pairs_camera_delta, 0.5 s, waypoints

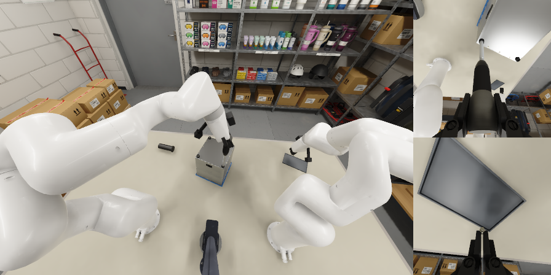R 587 94 926, -2 52 86, -100 6 -6, 2. L 86 9 561, 42 61 67, -3 -73 68, 34. Camera 1568, 0 -68 -73

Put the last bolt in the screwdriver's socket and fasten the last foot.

R: position x=-60 y=-48 z=-50 rotation rx=-0.4 ry=-0.3 rz=-0.3 grip=-1 | L: position x=+0 y=+6 z=+6 rotation rx=+0.1 ry=+0.0 rz=+0.1 grip=-14
